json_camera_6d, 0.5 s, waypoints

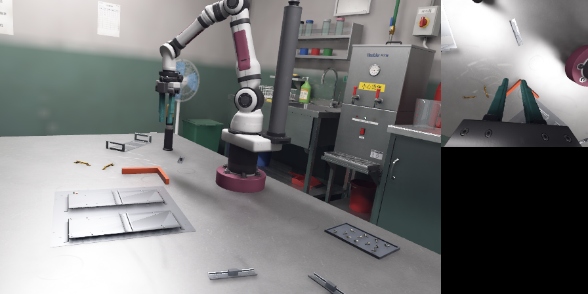R -201 -101 1240, -10 97 21, 88 18 -44, 27. Camera 376, 10 -97 -22
{"arm": {"position": [-0.201, -0.101, 1.240], "rotation": [0.469, -0.139, 0.872, 0.878, 0.183, -0.442], "gripper": 0.027}}

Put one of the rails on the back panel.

{"arm": {"position": [-0.161, -0.016, 1.359], "rotation": [0.073, -0.217, 0.973, 0.993, 0.109, -0.050], "gripper": 0.021}}
